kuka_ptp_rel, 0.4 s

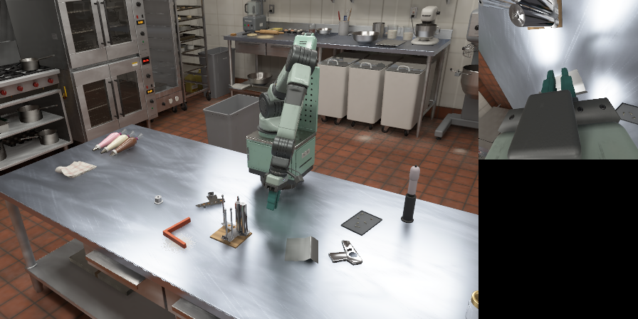R joints -55 43 -26 113 19 18 104, 415 211 147, 24 -7 -97, -96 -12 -23, 15. Camera 1507 891 947, -72 -54 -43, -59 81 -4

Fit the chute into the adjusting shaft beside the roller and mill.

PTP_REL {A1 4.89, A2 -0.94, A3 13.47, A4 10.62, A5 6.92, A6 -26.91, A7 1.31}
